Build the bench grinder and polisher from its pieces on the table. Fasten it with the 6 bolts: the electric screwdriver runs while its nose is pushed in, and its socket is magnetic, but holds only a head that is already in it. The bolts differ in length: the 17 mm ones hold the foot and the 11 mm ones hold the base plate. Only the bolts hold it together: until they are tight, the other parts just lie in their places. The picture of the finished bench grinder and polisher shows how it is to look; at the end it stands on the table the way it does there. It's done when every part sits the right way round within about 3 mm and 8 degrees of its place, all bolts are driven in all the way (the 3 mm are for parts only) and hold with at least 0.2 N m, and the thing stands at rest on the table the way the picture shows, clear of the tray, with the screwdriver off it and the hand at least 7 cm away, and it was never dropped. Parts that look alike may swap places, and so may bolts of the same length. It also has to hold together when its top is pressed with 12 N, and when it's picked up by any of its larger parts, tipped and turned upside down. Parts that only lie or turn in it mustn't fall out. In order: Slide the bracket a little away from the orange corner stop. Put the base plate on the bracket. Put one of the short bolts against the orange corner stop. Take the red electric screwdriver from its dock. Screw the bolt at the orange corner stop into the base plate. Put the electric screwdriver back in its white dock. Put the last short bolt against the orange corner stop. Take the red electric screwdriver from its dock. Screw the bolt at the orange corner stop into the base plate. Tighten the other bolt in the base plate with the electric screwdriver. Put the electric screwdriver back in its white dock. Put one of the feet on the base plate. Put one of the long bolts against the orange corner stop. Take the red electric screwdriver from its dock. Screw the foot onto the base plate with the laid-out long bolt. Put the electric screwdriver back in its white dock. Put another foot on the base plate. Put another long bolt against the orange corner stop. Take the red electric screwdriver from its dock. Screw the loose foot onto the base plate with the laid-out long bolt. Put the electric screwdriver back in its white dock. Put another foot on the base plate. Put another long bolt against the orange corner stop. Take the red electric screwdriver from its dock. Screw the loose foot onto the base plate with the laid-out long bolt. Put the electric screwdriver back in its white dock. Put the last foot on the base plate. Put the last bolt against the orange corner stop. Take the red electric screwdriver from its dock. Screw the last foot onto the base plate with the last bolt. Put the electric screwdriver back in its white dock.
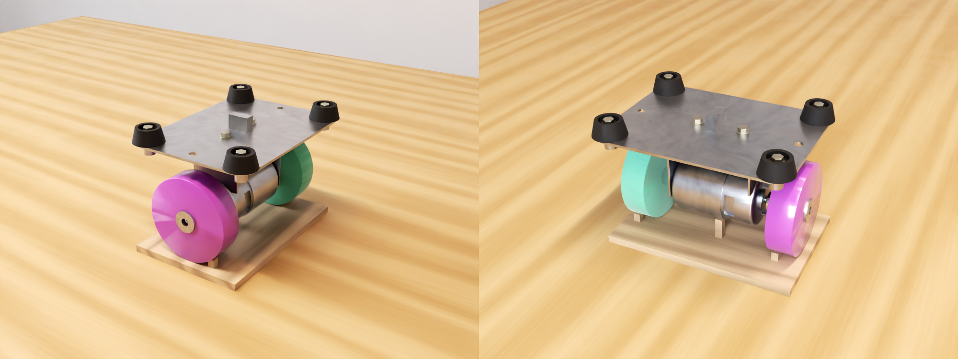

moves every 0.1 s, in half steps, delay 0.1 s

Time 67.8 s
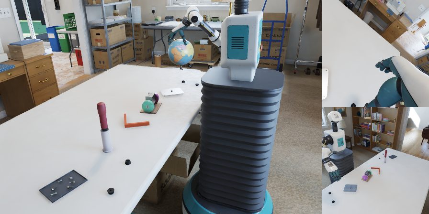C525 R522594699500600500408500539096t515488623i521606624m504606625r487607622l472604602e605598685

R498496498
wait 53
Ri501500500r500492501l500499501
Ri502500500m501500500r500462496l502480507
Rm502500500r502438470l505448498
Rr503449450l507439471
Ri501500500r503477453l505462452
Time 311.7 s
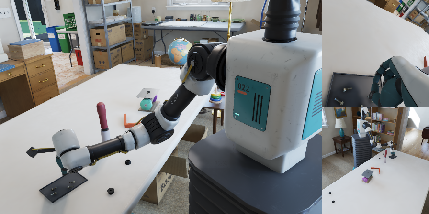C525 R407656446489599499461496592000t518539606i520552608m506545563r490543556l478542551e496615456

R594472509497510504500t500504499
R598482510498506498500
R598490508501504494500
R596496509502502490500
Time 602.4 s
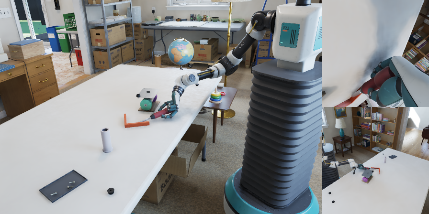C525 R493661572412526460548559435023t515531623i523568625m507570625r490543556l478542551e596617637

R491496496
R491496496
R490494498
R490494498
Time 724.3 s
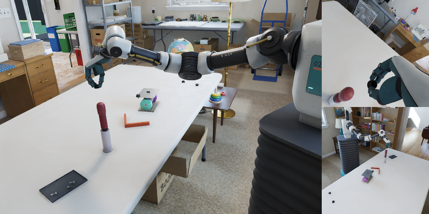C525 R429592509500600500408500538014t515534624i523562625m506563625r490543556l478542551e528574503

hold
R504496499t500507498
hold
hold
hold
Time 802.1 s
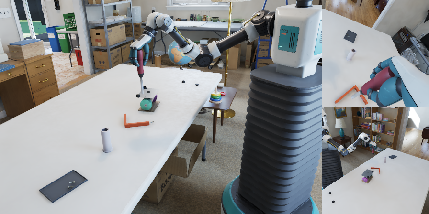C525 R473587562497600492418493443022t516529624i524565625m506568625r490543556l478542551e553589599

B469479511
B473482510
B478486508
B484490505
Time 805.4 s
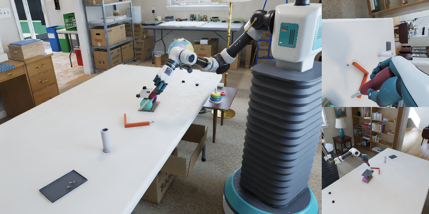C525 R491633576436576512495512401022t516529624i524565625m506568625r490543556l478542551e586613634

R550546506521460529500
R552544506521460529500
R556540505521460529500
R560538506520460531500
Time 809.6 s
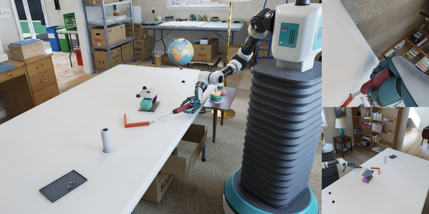C525 R525658577410527467543559432022t516529624i524565625m507568625r490543556l478542551e621615655

R493510494
R493512494
R495510497500500502500
R496504497
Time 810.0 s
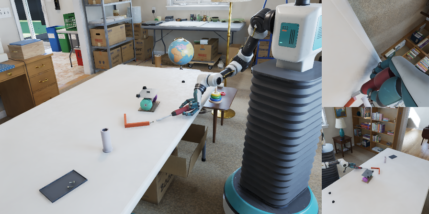C525 R523661577409527467542559431022t516529624i524565625m507568625r490543556l478542551e621617652

R498500498
hold
hold
R500496498
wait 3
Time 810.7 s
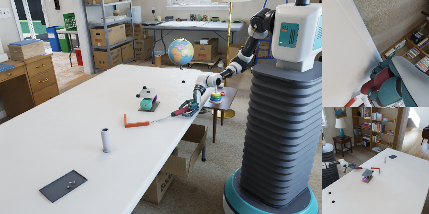C525 R523662577409526467542559431022t516529624i524565625m507568625r490543556l478542551e620618651

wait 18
R498494498500500498500
R495492495
R491492492502500498500
R489494494
R489494494
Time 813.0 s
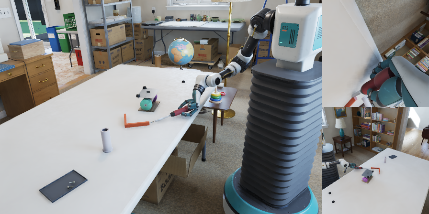C525 R521661576410528467543559432022t516529624i524565625m507568625r490543556l478542551e619618650

R489496496
R491498496t501518494
R491496496
R491496496
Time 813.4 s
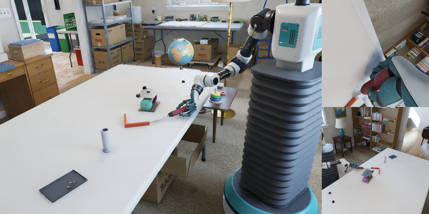C525 R519661575410528467543559432022t516529624i524565625m507568625r490543556l478542551e617619649

R489496496t500518494
R489496496500498500500
R491496496
R491496496
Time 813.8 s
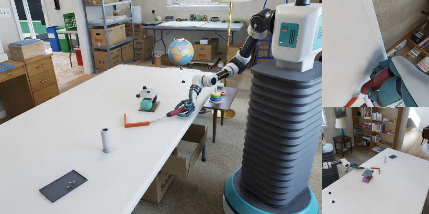C525 R516661575410528467544559432022t516529624i524565625m507568625r490543556l478542551e614619648

R491496496
R491496496
R491496496
R489496496
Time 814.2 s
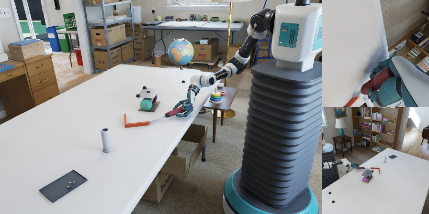C525 R514661574410528466544559432022t516529624i524565625m507568625r490543556l478542551e613619647

R489496496500498500500
R491496496
R491496496i498492498
R491496496
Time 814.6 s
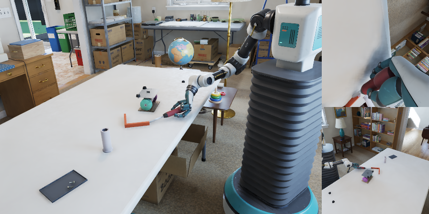C525 R511661573410528466544559433022t516529624i524565625m507568625r490543556l478542551e611619645

R491496496
R491494496
R491494496500498500500
R491496496
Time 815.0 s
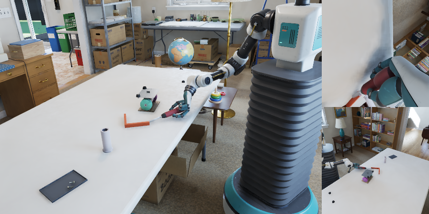C525 R509661573410528465544559433022t516529624i524566625m507568625r490543556l478542551e609619644

R490496498
R489494496
R489494496
R491496496
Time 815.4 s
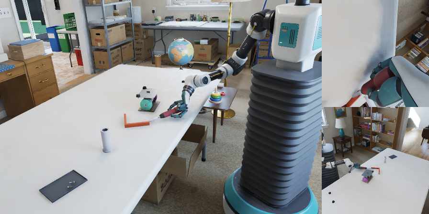C525 R506661572411528465545559433022t516529624i524566625m507568625r490543556l478542551e606619642

R492498498
R491494496500498500500
R491494496
R490494498
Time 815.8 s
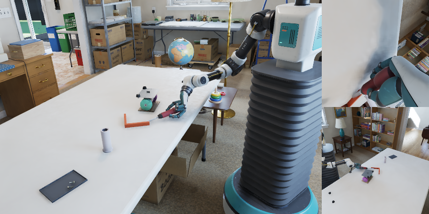C525 R504661572411528464545559433022t516529624i524566625m507568625r490543556l478542551e604619641

R490496498
R490494498
R490496498500498500500
R490496500
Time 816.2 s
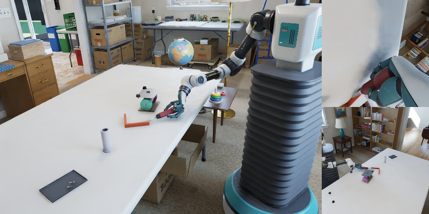C525 R501661571411528464546559433022t516529624i524566625m507568625r490543556l478542551e602619640

R490496500
R490494498
R490496498500498500500
R492496498
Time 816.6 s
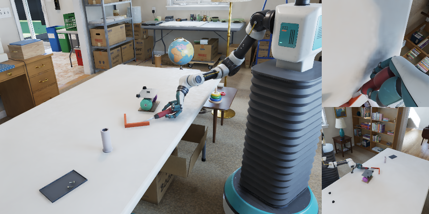C525 R499661571411528463546559434022t516529624i524566625m507568625r490543556l478542551e600619639

R492496500
R490494500t499518494
R490494498
R490496498500498500500
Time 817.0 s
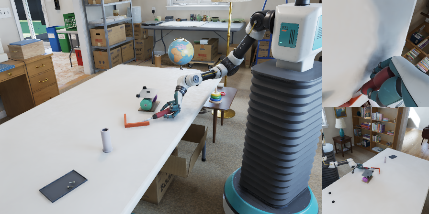C525 R496661572412528463547559434022t516529624i524566625m507568625r490543556l478542551e598618638

R490496498
R490494500t500518494i499492498
R490494498
R490496498
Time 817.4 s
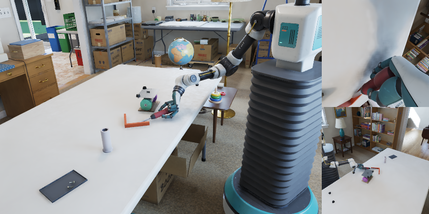C525 R494661571412528462548559435022t516530624i524565625m507568625r490543556l478542551e596618637

R491496496
R493494496
R493494496
R490494498
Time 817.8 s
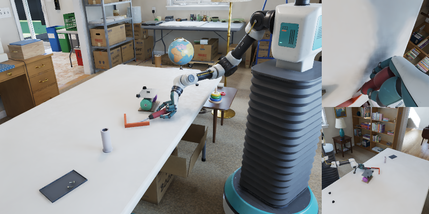C525 R491661571412529462548559435022t516530624i524565625m507568625r490543556l478542551e594618635

R490494498
R490496498
R491496496
R493494496
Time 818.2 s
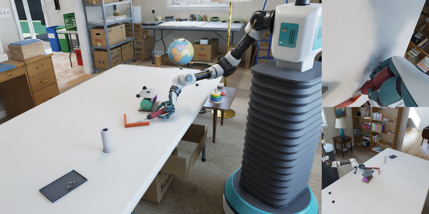C525 R489661571412529462548559435022t516530624i524565625m507568625r490543556l478542551e592618633

R496494499
R502494500
hold
hold
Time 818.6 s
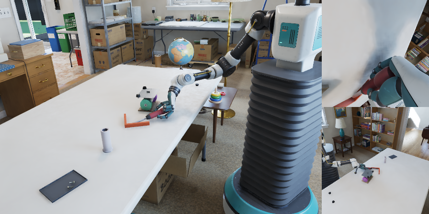C525 R488661570412528462548559435022t516530624i524565625m507568625r490543556l478542551e592617633

hold
hold
Rt501518494
hold
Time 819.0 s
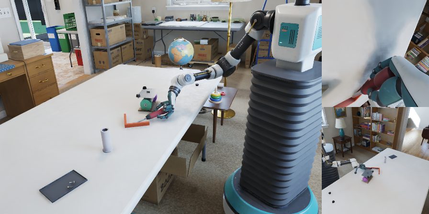C525 R488661570412529462548559435022t516530624i524565625m507568625r490543556l478542551e592617633

hold
R504496499500498502500
R506496499
R506496501500496502500t500518494
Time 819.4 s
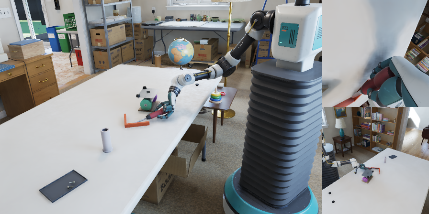C525 R488661570412528461548559435022t516530624i524566625m507568625r490543556l478542551e592617633

R501494504500494502500
hold
R498496500
R498496498
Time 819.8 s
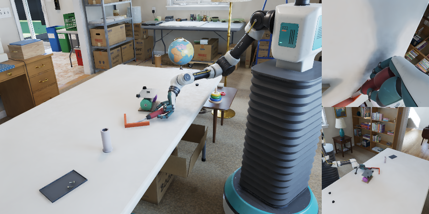C525 R488661571413527459549559436022t516530624i524566625m507568625r490543556l478542551e591617634

hold
R501494496
R502496492
R502498490
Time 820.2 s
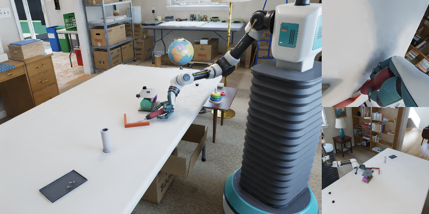C525 R488661570413527459549559436022t516530624i524566625m507568625r490543556l478542551e591617633

R502496490
R500496492
hold
R497496495
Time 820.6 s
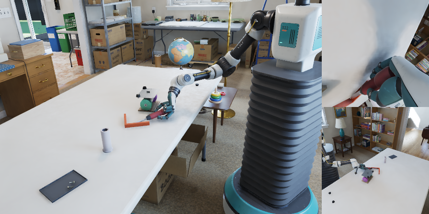C525 R488661569413527459549559436022t516530624i524566625m507568625r490543556l478542551e591617632

R495496495
hold
R495496495
hold
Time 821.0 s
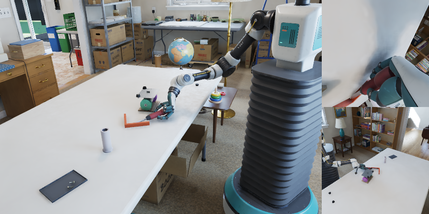C525 R488662569413527459549559436022t516530624i524566625m507568625r490543556l478542551e591617631

R493494494
hold
R495496497
R495496497
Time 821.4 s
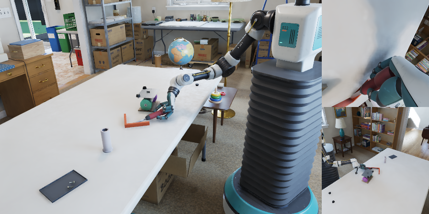C525 R487661569413527459549559436022t516530624i524566625m507568625r490543556l478542551e591617631

hold
R493496494
hold
R491496494
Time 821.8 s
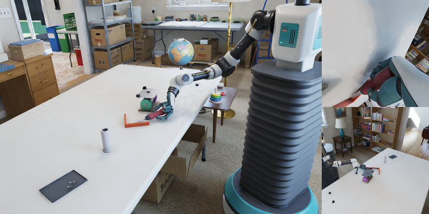C525 R487662569413527459549559436022t516530624i524565625m507569625r490543556l478542551e590617631

hold
R491496494
R491496494
Rm499488496
